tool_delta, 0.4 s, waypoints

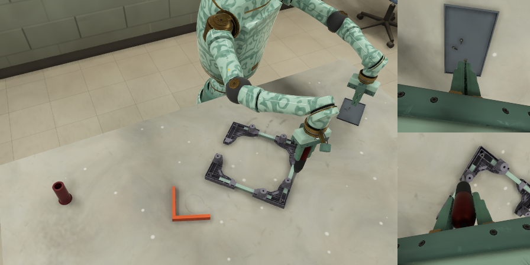R 351 903 693, -5 100 -4, -93 -6 -36, 32. L 680 1017 1068, -4 100 -6, 81 0 -59, 2. Base. Camera 1086, 0 75 66, 100 0 0

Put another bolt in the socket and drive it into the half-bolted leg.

R484470503479512500468 L492482490505480424498 B500500500
